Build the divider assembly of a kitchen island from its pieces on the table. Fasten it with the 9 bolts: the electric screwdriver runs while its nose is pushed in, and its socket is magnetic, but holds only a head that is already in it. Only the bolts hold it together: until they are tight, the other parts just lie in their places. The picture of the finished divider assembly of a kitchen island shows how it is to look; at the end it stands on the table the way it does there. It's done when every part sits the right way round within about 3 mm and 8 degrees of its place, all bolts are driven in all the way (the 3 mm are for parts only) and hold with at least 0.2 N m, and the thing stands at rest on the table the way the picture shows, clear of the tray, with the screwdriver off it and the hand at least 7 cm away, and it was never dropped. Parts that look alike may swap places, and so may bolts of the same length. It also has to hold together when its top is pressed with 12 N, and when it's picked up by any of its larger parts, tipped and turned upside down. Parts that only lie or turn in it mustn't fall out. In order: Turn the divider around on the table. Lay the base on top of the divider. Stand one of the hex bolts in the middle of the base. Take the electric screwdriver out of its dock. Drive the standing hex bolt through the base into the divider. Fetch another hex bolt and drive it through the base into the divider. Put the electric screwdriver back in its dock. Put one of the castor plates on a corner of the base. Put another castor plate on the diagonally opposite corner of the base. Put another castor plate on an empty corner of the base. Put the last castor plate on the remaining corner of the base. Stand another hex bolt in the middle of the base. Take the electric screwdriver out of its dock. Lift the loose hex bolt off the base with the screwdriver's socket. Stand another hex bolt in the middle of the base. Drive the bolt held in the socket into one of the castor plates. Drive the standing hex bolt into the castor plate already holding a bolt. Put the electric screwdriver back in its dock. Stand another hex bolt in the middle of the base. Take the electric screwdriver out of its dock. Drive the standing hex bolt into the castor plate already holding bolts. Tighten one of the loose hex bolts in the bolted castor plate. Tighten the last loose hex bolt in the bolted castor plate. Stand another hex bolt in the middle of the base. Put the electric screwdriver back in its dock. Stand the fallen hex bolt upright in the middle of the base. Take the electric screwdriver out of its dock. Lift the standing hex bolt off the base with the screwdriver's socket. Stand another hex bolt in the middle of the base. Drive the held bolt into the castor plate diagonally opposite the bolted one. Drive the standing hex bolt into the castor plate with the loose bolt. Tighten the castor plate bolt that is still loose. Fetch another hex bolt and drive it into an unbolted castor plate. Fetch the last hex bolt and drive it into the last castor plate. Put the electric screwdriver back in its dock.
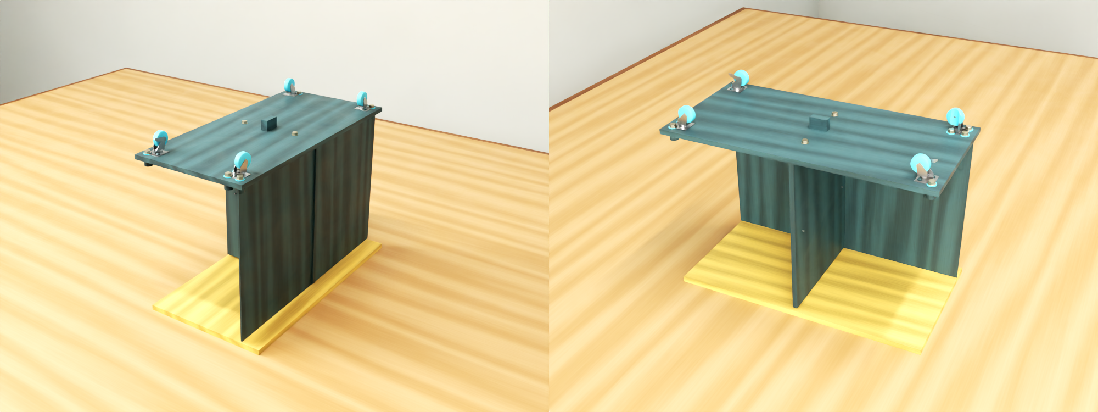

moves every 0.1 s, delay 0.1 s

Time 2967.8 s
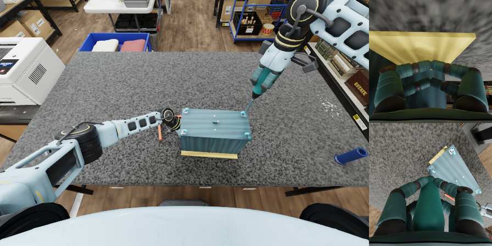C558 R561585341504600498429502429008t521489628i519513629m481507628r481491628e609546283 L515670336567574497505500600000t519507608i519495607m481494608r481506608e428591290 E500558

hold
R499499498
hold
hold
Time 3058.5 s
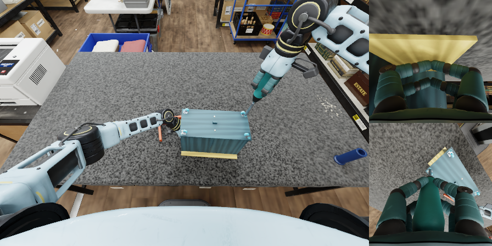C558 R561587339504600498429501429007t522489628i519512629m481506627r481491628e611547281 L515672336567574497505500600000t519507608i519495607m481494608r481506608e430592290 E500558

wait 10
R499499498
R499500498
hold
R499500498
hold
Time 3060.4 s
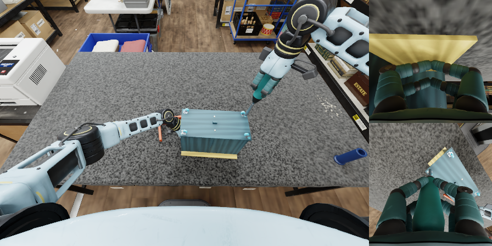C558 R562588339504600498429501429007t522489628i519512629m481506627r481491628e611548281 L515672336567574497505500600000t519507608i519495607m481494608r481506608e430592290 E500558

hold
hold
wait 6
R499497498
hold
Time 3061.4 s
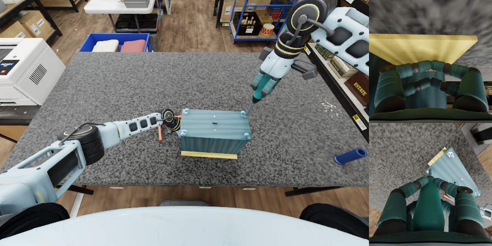C558 R562588339504600498429501429007t522489628i519512629m481506627r481491628e611548281 L515672336567574497505500600000t519507608i519495607m481494608r481506608e430592290 E500558

hold
hold
R498498499
hold
hold
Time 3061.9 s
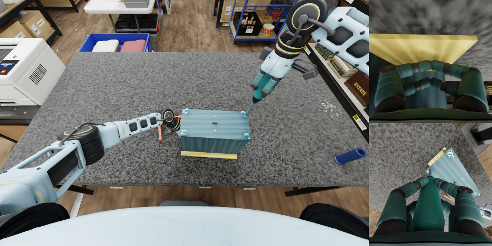C558 R561588339504600498429501429007t522489628i519512629m481506627r481491628e611548281 L515672336567574497505500600000t519507608i519495607m481494608r481506608e430592290 E500558

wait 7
R499498499
hold
hold
R498498499
hold
hold
hold
hold
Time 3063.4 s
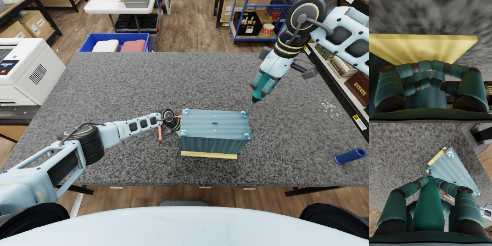C558 R561588339504600498429501429007t522489628i519512629m481506627r481491628e611548281 L515672336567574497505500600000t519507608i519495607m481494608r481506608e430592290 E500558

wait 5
R499498498
R499497498
hold
R499497498
hold
R499498498
hold
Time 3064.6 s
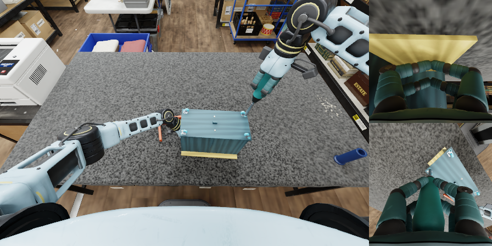C558 R561587339504600498429501429007t522489628i519512629m481506627r481491628e611547281 L515672336567574497505500600000t519507608i519495607m481494608r481506608e430592290 E500558

hold
hold
hold
hold
hold
hold
hold
hold
R499498499
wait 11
R499499499
R499500499
hold
R499500498
R499500498
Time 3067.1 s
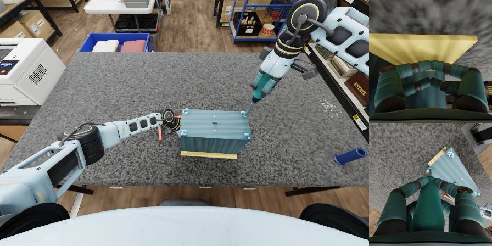C558 R561588339504600498429501429007t522489628i519512629m481506627r481491628e611548281 L515672336567574497505500600000t519507608i519495607m481494608r481506608e430592290 E500558

hold
hold
hold
hold
hold
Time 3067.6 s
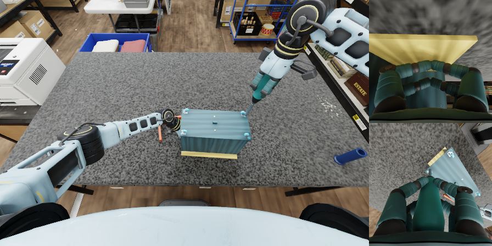C558 R561588339504600498429501429007t522489628i519512629m481506627r481491628e611548281 L515672336567574497505500600000t519507608i519495607m481494608r481506608e430592290 E500558

hold
hold
hold
hold
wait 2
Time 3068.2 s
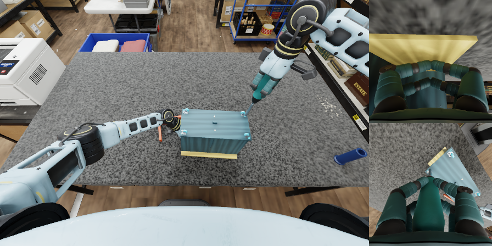C558 R561588339504600498429501429007t522489628i519512629m481506627r481491628e611548281 L515672336567574497505500600000t519507608i519495607m481494608r481506608e430592290 E500558

hold
hold
R498499498
hold
hold
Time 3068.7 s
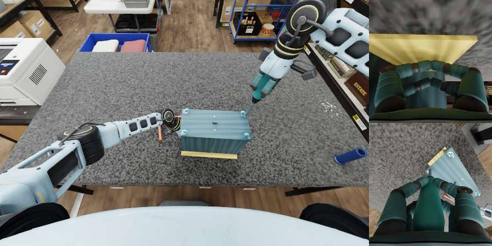C558 R561588339504600498429501429007t522489628i519512629m481506627r481491628e611548281 L515672336567574497505500600000t519507608i519495607m481494608r481506608e430592290 E500558

R499499499
hold
hold
hold
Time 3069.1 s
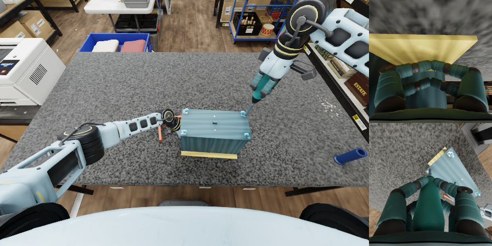C558 R561588339504600498429501429007t522489628i519512629m481506627r481491628e611548281 L515672336567574497505500600000t519507608i519495607m481494608r481506608e430592290 E500558

hold
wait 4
L499501499
L499503499
L499505499
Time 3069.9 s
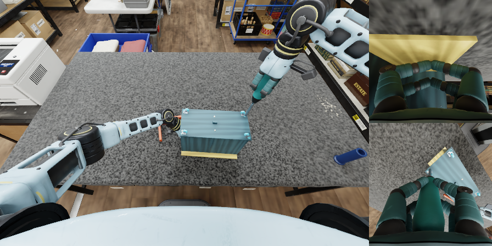C558 R561588339504600498429501429007t522489628i519512629m481506627r481491628e611548281 L515672336567574497505499600000t519507608i519495607m481494608r481506608e430592290 E500558

L499506499
L499508499
L498508498
L498507498
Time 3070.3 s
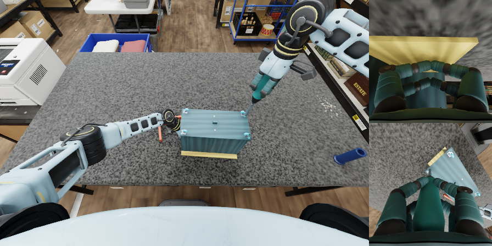C558 R561588339504600498429502429007t522489628i519512629m481506627r481491628e611548282 L516673337567574497505499600000t519506606i519495606m481494608r481506608e431592290 E500558

L497506498
hold
L497505498
hold
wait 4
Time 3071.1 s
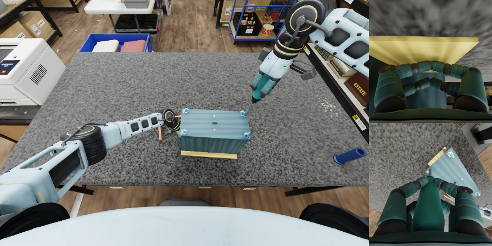C558 R561588339504600498429501429007t522489628i519512629m481506627r481491628e611548282 L515673337567575497505499600000t519506606i519495606m481494608r481506608e431592291 E500558

hold
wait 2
R499501500
R499502500
R499504500
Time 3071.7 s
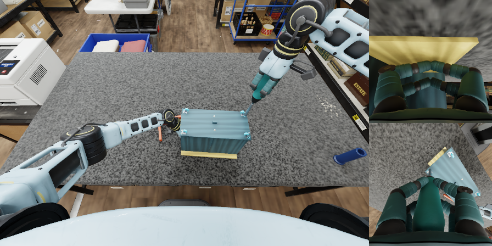C558 R561588339504600498429501429007t522489628i519512629m481506627r481491628e611548282 L515673337567574497505499600000t519506606i519495606m481494608r481506608e431592291 E500558

R498506499
hold
hold
R499503500
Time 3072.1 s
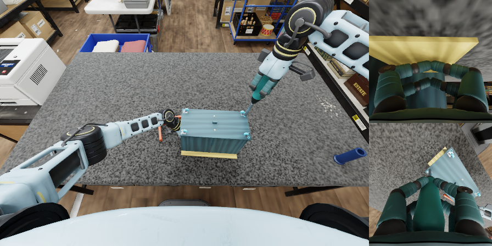C558 R561589339504600499429502429007t522489628i519512629m481506627r481491628e611548282 L515673338567574497505499600000t519506606i519495606m481494608r481506608e431592291 E500558

hold
hold
hold
hold
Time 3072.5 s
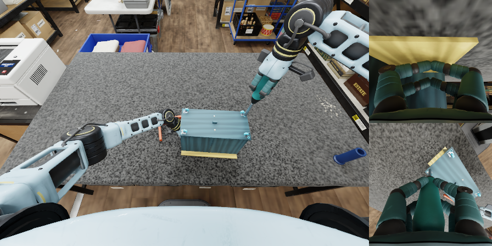C558 R561589339504600499429502429007t522489628i519512629m481506627r481491628e611548282 L516673338567574497505499600000t519506606i519495606m481494608r481506608e431592291 E500558

hold
hold
hold
R499500500
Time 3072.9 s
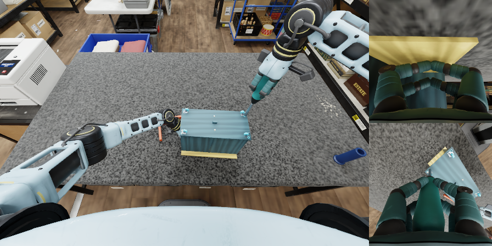C558 R561589339504600498429502429007t522489628i519512629m481506627r481491628e611548282 L516673338567574497505499600000t519506606i519495606m481494608r481506608e431592291 E500558

R499499500
hold
hold
hold
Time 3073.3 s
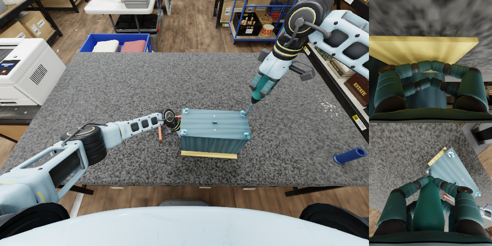C558 R561589339504600498429502429007t522489628i519512629m481506627r481491628e611548282 L515673337567574497505499600000t519506606i519495606m481494608r481506608e431592291 E500558

hold
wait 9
R499502500500501500500
R499503500
hold
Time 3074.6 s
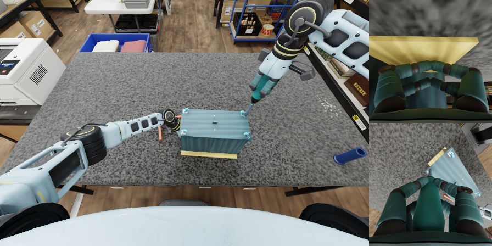C558 R561589339504600498429502429007t522489628i519512629m481506627r481491628e611548282 L515673337567574497505499600000t519506606i519495606m481494608r481506608e431592291 E500558

R499503499
hold
hold
R499503500
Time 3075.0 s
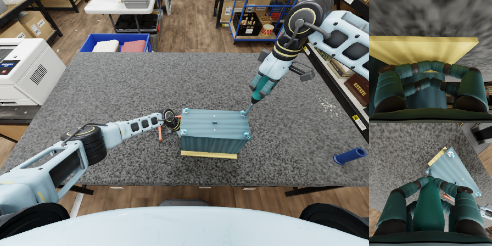C558 R561589339504600498429502430007t522489628i519512629m481506627r481491628e611548282 L515673337567574497505499600000t519506606i519495606m481494608r481506608e431592291 E500558

hold
hold
R499503499500501500500
hold
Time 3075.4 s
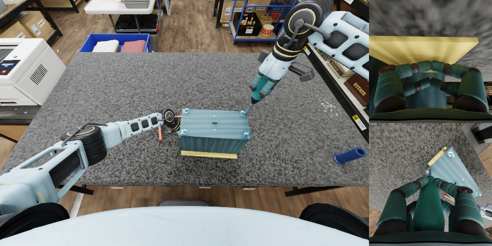C558 R561589339504600499429502430007t522489628i519512629m481506627r481491628e611548282 L515673338567574497505499600000t519506606i519495606m481494608r481506608e431592291 E500558

hold
hold
R499503500
hold
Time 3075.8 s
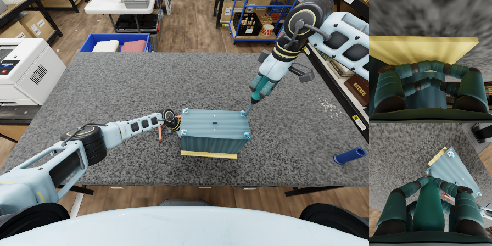C558 R561590339504600499428502430007t522489628i519512629m481506627r481491628e611549281 L515673338567574497505499600000t519506606i519495606m481494608r481506608e431592291 E500558

hold
hold
R499503501499501500500
hold
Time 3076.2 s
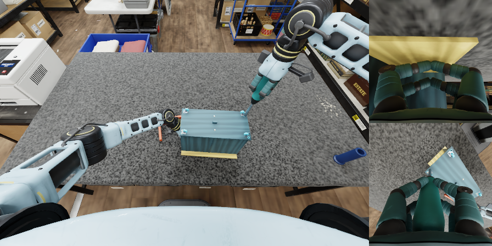C558 R561590339504600499428502430007t522489628i519512629m481506627r481491628e611549281 L515673338567574497505499600000t519506606i519495606m481494608r481506608e431592291 E500558

hold
hold
hold
R499503500
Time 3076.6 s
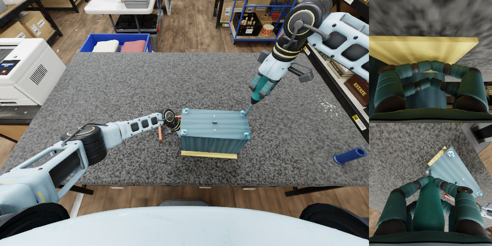C558 R561590340503600498428501431007t522489628i519512629m481506627r481491628e611549282 L515673338567574497505499600000t519506606i519495606m481494608r481506608e431592291 E500558

hold
hold
R499499500
hold
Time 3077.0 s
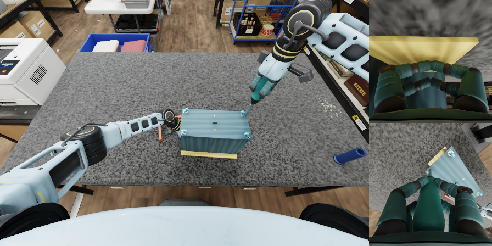C558 R561590340504600498428501431007t522489628i519512629m481506627r481492628e611549282 L516673338567574497505499600000t519506606i519495606m481494608r481506608e431592291 E500558

hold
hold
hold
hold
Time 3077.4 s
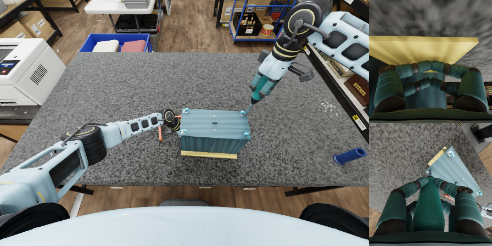C558 R561590340504600498428501431007t522489628i519512629m481506627r481492628e611549282 L515673337567574497505499600000t519506606i519495606m481494608r481506608e431592291 E500558

R499499500
R499494499500498500500
R499488500499497500500 L498503498
R499482500 L498499498
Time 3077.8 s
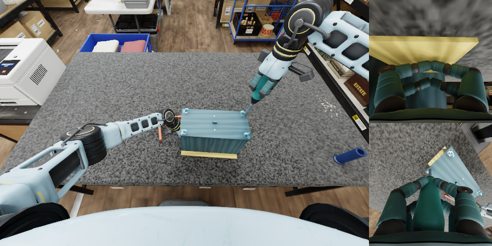C558 R561589339504600498428501431007t522489628i519512629m481506627r481492628e611548282 L515673337567574497505499600000t519506606i519495606m481494608r481506608e431592291 E500558

R499478500 L498495498
R499480501 L498495498
R499484504
R500489507 L500499498
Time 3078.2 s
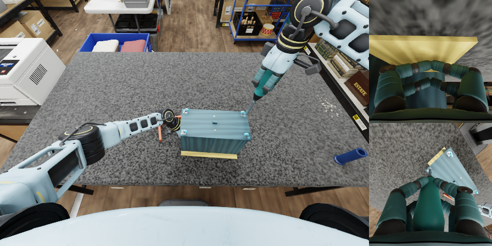C558 R561584339503600497429500429007t522489628i519512629m481506627r481492628e610547282 L515672336567574497505500600000t519507608i519495607m481494608r481506608e430592290 E500558

R501494509
R501500508 L500500498
R500505505
R499508501
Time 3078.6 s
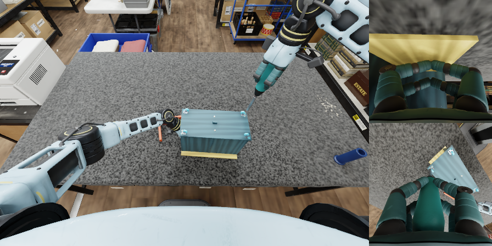C558 R562582342503600497429500429007t522489628i519512629m481506627r481492628e609546283 L515672336567574497505500600000t519507608i519495607m481494608r481506608e430592290 E500558

R498509499
R498509498
R498508497
hold
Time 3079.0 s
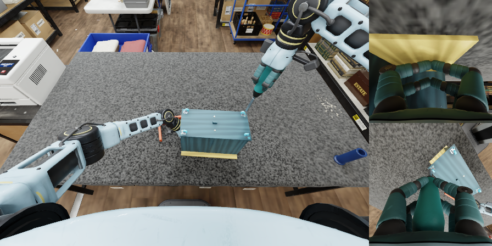C558 R562585343504600497429500429007t522489628i519512629m481506627r481492628e609547283 L515672336567574497505500600000t519507608i519495607m481494608r481506608e430592290 E500558

R499502498
hold
hold
hold
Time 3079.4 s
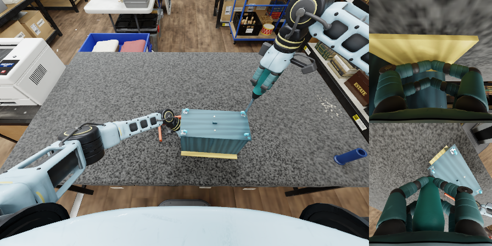C558 R562587342503600497429500429007t522489628i519512629m481506627r481492628e609548283 L515672336567574497505500600000t519507608i519495607m481494608r481506608e430592290 E500558

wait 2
L499501499
L499503499
L499505499
L499507499
L498507498
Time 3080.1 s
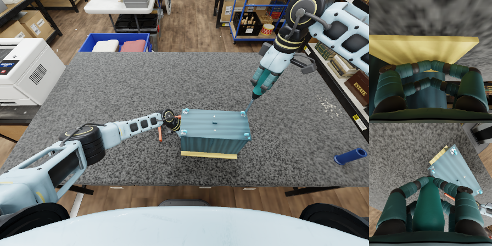C558 R562587342503600497429501429007t522489628i519512629m481506627r481492628e609548283 L516672336567574497505500600000t519506607i519495607m481494608r481506608e430592290 E500558

L498508498
L498507498
L497506498
L497505498
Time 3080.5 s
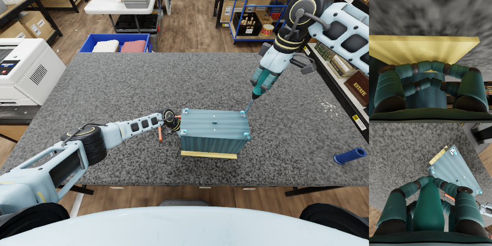C558 R562587343503600497429501429007t522489628i519512629m481506627r481492628e609548284 L516673337567574497505499600000t519506606i519495606m481494608r481506608e431592291 E500558

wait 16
R498499500
hold
R497500501
R498501501
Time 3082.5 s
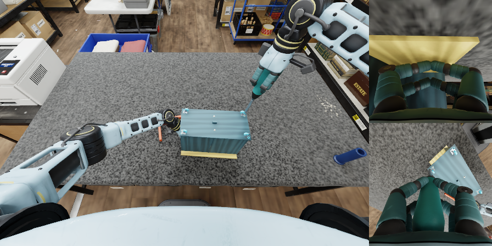C558 R562587343503600497429501429007t522489628i519512629m481506627r481492628e609548284 L515673337567574497505499600000t519506606i519495606m481494608r481506608e431592290 E500558

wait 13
R498499499
hold
hold
hold
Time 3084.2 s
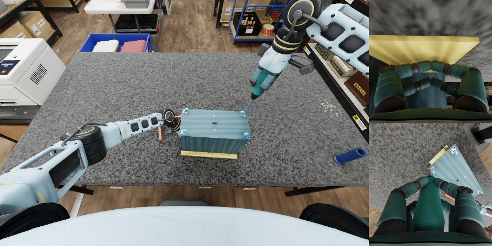C558 R561588343503600497429501429007t522489628i519512629m481506627r481492628e609548284 L515673337567574497505499600000t519506606i519495606m481494608r481506608e431592290 E500558

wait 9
R498498499
hold
R498498498
hold
hold
hold
hold
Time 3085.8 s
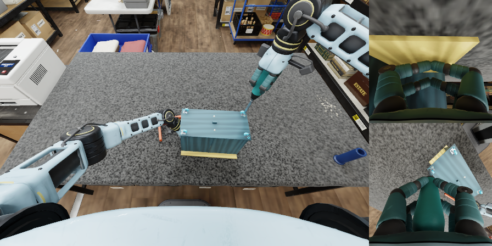C558 R561588343504600498429501429007t522489628i519512629m481506627r481492628e609548284 L515673337567574497505499600000t519506606i519495606m481494608r481506608e431592290 E500558

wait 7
R498500499
R498502499
R498504500
R499505500
R499505499500501500500
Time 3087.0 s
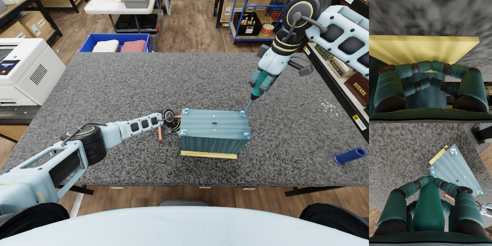C558 R561588343504600498429501429007t522489628i519512629m481506627r481492628e609548284 L515673337567574497505499600000t519506606i519495606m481494608r481506608e431592290 E500558

hold
hold
hold
hold
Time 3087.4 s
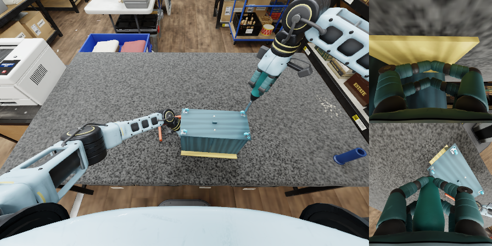C558 R561589343504600498429501430007t522489628i519512629m481506627r481492628e609549284 L516673337567574497505499600000t519506606i519495606m481494608r481506608e431592291 E500558

R499503500
hold
hold
hold
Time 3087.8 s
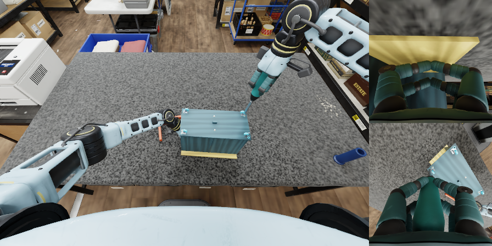C558 R561589343504600498429501430007t522489628i519512629m481506627r481492628e609549284 L516673337567574497505499600000t519506606i519495606m481494608r481506608e431592291 E500558

R498503500499501500500
hold
hold
hold
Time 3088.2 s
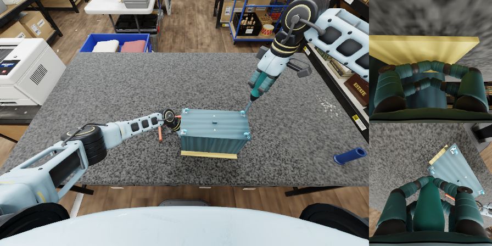C558 R561590343504600498428501430007t522489628i519512629m481506627r481492628e609549284 L516673337567574497505499600000t519506606i519495606m481494608r481506608e431592291 E500558

R499503500
hold
hold
R499503499500501500500
